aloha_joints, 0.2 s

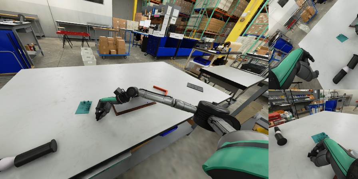R joints 70 54 -66 102 100 -44 14, 526 -63 31, -32 56 -77, 87 50 0, 0, tips 13 40 123, 16 59 125, 7 45 62, -10 43 56, -21 42 51. L joints 104 79 -56 111 91 -86 17, 503 324 287, 0 0 -100, -96 27 0, 21, tips 15 -22 124, 15 -72 126, 6 -44 74, -10 -41 66, -22 -39 59. Torso joints 146. Base. Head -28 22. Camera 197 -44 438, 69 -44 -58, -46 -88 12
[1.814, 1.378, -0.969, 1.932, 1.591, -1.499, 0.291, 0.21, 0.015, -0.022, 0.124, 0.015, -0.072, 0.126, 0.006, -0.044, 0.074, -0.010, -0.041, 0.066, -0.022, -0.039, 0.059, 1.217, 0.943, -1.155, 1.780, 1.749, -0.761, 0.245, 0.00, 0.013, 0.040, 0.123, 0.016, 0.059, 0.125, 0.007, 0.045, 0.062, -0.010, 0.043, 0.056, -0.021, 0.042, 0.051, 0.146, 0.000, 0.000, 0.000, -0.493, 0.389]

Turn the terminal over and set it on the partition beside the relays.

[1.815, 1.376, -0.969, 1.932, 1.590, -1.500, 0.291, 0.21, 0.015, -0.022, 0.124, 0.015, -0.071, 0.126, 0.006, -0.044, 0.074, -0.010, -0.040, 0.065, -0.022, -0.039, 0.059, 1.252, 0.947, -1.190, 1.813, 1.632, -0.768, 0.330, 0.00, 0.018, 0.053, 0.118, 0.018, 0.044, 0.119, 0.006, 0.045, 0.063, -0.011, 0.043, 0.055, -0.021, 0.041, 0.052, 0.145, 0.000, 0.000, 0.000, -0.493, 0.389]
